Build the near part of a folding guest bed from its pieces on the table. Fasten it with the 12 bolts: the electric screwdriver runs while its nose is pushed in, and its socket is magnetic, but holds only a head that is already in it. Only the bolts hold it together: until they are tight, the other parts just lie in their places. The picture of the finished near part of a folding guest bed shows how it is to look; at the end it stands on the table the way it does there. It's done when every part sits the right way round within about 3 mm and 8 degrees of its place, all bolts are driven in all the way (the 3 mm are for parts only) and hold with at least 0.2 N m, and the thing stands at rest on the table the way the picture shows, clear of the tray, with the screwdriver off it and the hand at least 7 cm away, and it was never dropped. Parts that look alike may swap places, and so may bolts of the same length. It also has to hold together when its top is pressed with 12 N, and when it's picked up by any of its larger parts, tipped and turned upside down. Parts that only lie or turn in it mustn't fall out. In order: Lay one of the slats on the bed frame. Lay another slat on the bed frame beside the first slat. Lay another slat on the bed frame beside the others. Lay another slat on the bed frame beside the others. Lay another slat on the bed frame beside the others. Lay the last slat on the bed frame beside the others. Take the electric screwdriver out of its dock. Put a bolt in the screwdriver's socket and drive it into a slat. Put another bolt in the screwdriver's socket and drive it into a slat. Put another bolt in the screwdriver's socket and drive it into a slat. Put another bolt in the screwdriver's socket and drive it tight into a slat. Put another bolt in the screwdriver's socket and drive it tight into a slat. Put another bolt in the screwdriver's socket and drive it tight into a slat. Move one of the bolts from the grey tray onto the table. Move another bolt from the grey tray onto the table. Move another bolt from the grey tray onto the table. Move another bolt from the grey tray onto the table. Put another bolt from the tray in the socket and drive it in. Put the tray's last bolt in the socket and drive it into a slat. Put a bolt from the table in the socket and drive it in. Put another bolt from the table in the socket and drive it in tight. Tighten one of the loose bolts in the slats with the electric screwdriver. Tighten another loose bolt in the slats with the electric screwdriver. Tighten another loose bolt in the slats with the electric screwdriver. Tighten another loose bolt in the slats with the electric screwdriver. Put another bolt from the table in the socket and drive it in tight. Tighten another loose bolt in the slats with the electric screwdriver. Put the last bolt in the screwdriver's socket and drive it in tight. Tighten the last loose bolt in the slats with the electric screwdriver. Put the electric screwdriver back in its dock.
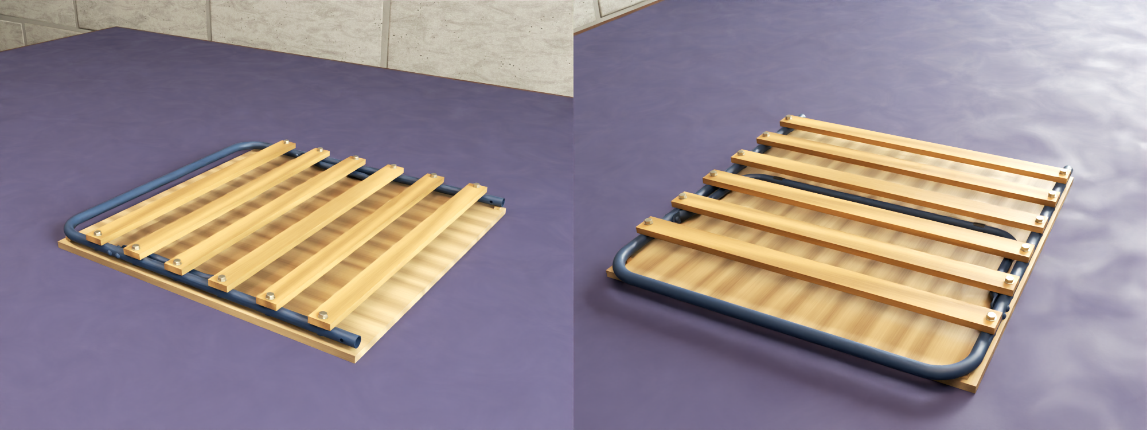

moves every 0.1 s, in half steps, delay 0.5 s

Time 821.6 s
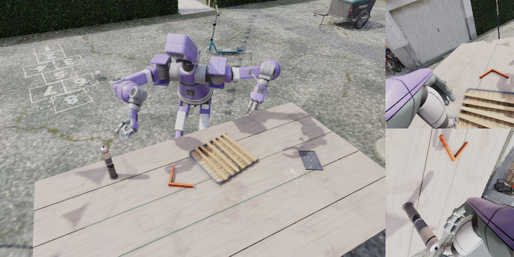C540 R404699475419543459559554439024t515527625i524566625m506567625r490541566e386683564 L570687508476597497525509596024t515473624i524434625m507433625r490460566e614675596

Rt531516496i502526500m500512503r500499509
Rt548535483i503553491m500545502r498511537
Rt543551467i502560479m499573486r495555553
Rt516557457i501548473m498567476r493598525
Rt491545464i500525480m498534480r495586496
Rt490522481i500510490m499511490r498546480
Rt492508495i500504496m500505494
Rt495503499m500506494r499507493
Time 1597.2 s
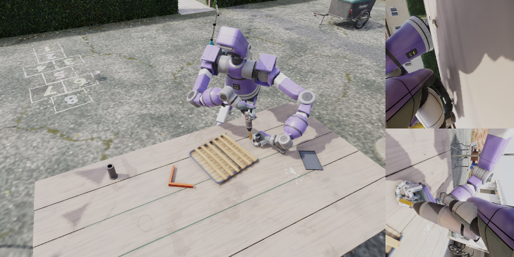C540 R578714514524558422593508535000t571593579i521536583m505538573r488543547e499719586 L588763527411546500500500400000t518458605i519447607m507456565r490458558e666700553

R431476531501482517500 L481440498506474462500i500499500
R423494530502478519500 L482454504510470455500
R426514522501478520500 L488470512513468452500
R432532515500478518500 L496480520514466451500
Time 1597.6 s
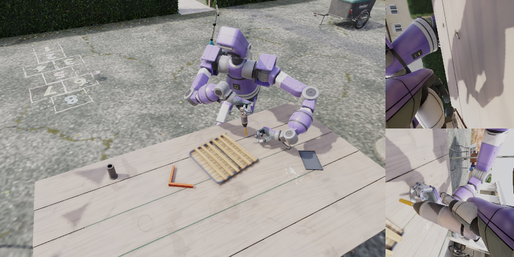C540 R569707518525559423592509537000t571593579i521536583m505538573r488543547e493714587 L592752526414550497504500400003t518466606i518440608m506457573r490460566e672694557

R449542509499482516500 L507490530517466452500
R464548504500488513500 L518498538522464452500
R480536501502494508500 L528506544527466454500
R491516500 L536512552529466458500
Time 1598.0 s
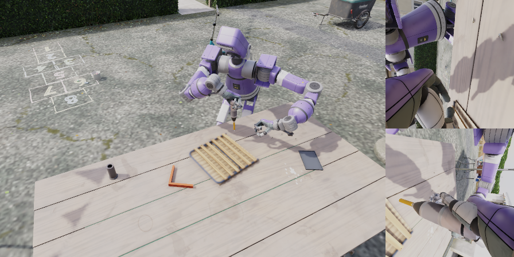C540 R555703524528562427585520550000t571593579i521536583m505538573r488543547e484710591 L590742526434573485523501403005t518467607i518439608m506457574r490460566e674689560

L543516557529468459500
L552520564530468461500
L557524564530470466500
L560530565530472470500
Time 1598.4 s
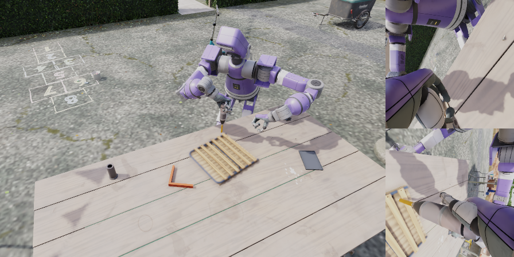C540 R545712526530564429576529558000t571593579i521536583m505538573r488543547e481713594 L593741533468593483547500412005t518467607i518439608m506457574r490460566e675687561

L560536565528476476500
L557540559524482480500
L551542551519484484500
L538540537513488490500
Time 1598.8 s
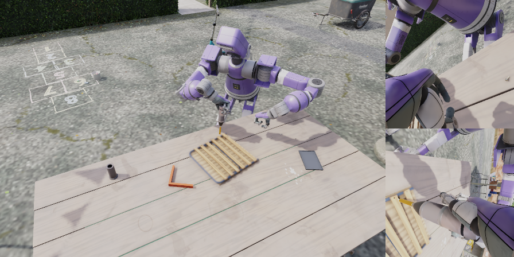C540 R544713526530564429576529559000t571593579i521536583m505538573r488543547e481713594 L605745546499600500567501426005t518467607i518439608m506457574r490460566e679687566

L523532525508494494500
L510516511505498496500
L504504503
hold
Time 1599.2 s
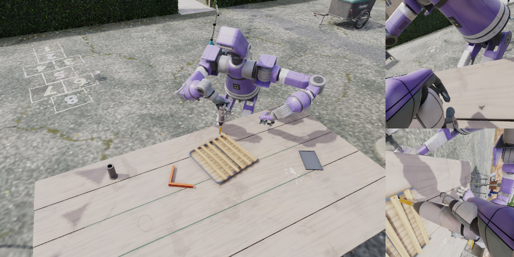C540 R544713526530564429576529559000t571593579i521536583m505538573r488543547e481713594 L618753559515597520579501438005t518467607i518439608m506457574r490460566e684687575

hold
hold
hold
hold
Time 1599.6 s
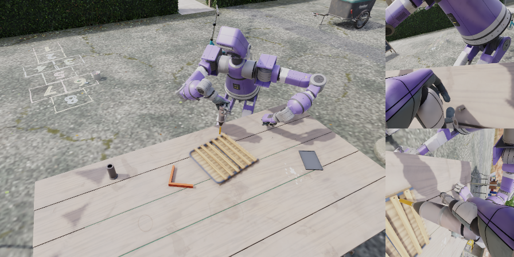C540 R544713526530564429576529559000t571593579i521536583m505538573r488543547e481713594 L622758564518595526581500442005t518467607i518439608m506457574r490460566e685687576

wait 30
R496500502
R495504503
R492508502
R492508502
R492504502
R496500502
hold
hold
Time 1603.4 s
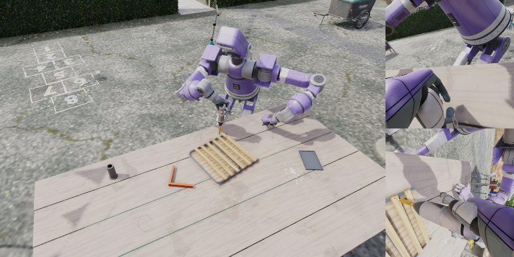C540 R544714526530564429576529559000t571593579i521536583m505538573r488543547e480713595 L622758564518595525581500442005t518467607i518439608m506457574r490460566e685687576

hold
R501498502
hold
hold
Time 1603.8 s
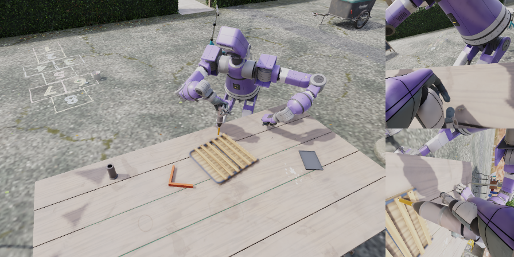C540 R542715526530564429576529559000t571593579i521536583m505538573r488543547e480714596 L622758564518595525581500442005t518467607i518439608m506457574r490460566e685687576

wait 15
R500500500
R500502500
R500504500
hold
R499502503
hold
hold
R500500500
